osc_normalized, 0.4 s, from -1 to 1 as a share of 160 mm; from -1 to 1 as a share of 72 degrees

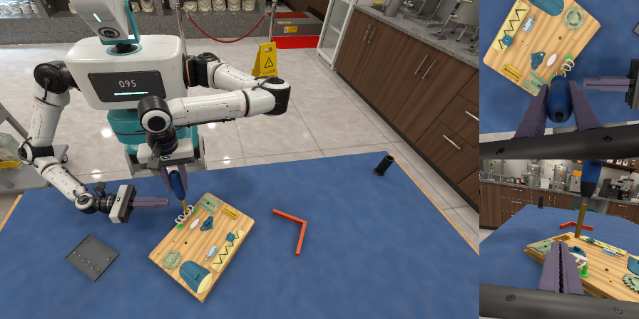R 359 51 88, 7 99 -8, 100 -7 0, 2. L 403 124 238, 0 0 -100, 6 -100 0, 33. Base. Camera 801 238 768, -67 12 -73, 15 99 2

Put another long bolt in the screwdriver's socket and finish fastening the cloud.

[0.000, 0.000, 0.000, 0.000, 0.000, 0.000, 1.00, -0.267, -0.336, 0.161, 0.001, 0.002, -0.026, 0.65, 0.000, 0.000, 0.000]
